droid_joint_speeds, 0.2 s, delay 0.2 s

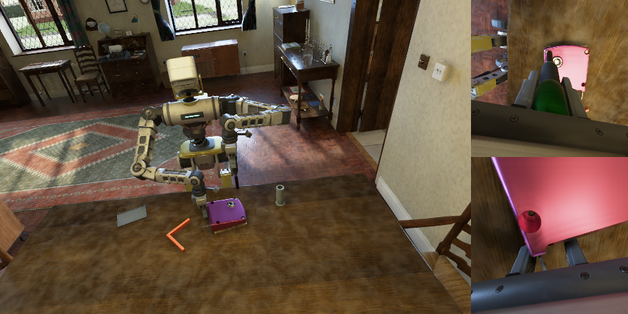R joints 55 15 -83 90 -130 84 -23, 411 -5 15, 12 2 -99, 99 12 12, 37. L joints 90 48 -76 117 -84 102 -25, 380 176 275, 0 1 -100, 100 -8 0, 34. Torso joints 421. Base. Camera 1372 162 987, -82 2 -57, 10 99 -11

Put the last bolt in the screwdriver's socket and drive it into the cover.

[0.00, -0.01, 0.00, -0.01, 0.00, 0.00, 0.00, 0.74, 0.00, 0.00, 0.00, 0.00, 0.00, 0.00, 0.00, 0.78, 0.000, 0.000, 0.000, 0.00]
